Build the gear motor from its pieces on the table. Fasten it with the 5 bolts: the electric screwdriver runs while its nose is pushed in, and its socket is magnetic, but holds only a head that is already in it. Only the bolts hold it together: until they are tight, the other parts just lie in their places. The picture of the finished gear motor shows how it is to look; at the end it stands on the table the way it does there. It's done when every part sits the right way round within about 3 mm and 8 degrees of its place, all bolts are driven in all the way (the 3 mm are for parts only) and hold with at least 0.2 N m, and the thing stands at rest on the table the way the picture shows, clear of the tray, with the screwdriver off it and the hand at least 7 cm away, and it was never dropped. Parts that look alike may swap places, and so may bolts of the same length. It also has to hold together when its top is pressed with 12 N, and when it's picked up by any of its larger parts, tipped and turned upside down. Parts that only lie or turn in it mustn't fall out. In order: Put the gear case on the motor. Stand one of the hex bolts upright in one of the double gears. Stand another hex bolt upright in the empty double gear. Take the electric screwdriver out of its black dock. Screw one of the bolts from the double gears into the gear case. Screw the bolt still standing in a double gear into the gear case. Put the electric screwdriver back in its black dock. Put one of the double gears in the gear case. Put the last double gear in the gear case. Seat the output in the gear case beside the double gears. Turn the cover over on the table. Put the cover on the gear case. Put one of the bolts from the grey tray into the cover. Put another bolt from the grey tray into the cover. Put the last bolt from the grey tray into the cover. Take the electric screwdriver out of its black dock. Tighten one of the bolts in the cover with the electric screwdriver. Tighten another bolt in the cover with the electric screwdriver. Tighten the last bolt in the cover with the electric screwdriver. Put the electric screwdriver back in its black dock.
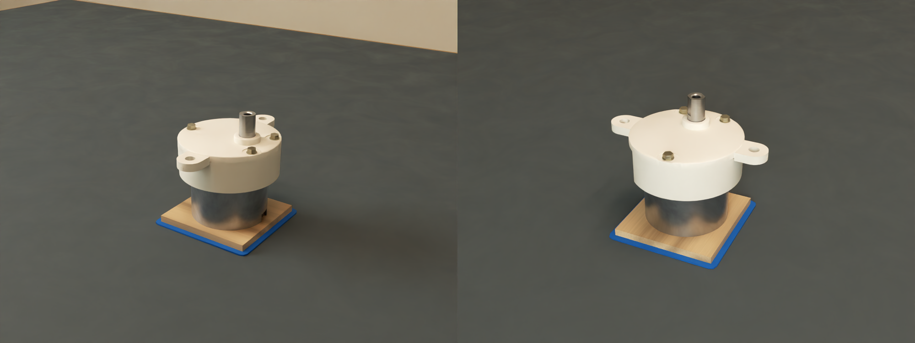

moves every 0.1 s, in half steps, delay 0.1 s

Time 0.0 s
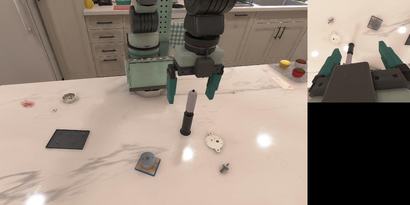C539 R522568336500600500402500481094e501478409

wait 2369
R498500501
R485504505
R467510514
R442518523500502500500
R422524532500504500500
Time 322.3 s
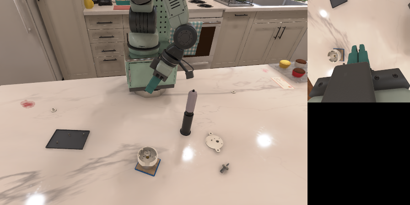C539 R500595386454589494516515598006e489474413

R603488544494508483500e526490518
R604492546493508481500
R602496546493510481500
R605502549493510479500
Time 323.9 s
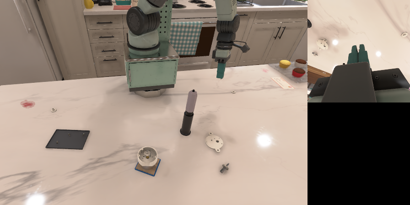C539 R581608430507597478553515583006e533482426

R581554560492512473500
R578554557492512471500
R574556558492512471500
R572560557494512470500
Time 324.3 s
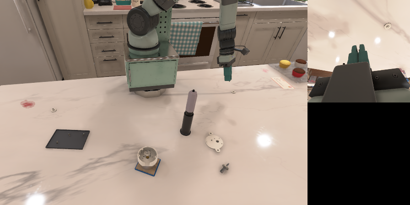C539 R600622445526592470564507577006e555495439

R570564553492512473500
R563566550494510479500
R551564541496506484500
R535556528
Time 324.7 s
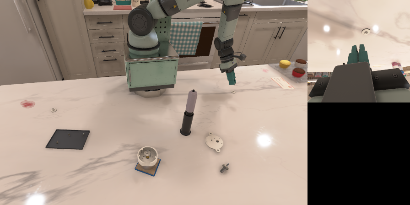C539 R612634455536586465569500572006e565509446

R518546515499502496500
R503530503
R500514500
hold
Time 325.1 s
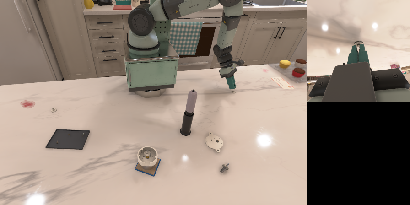C539 R615643458538585464570499571006e571520449

hold
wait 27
R500504500
R500508500
R500510500
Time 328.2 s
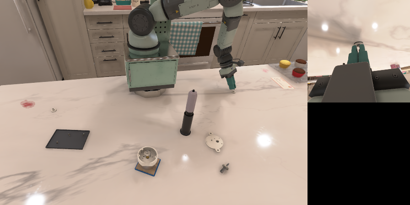C539 R615643458538585464570499571006e571520449

R502508499
R502504499
R500504500
hold
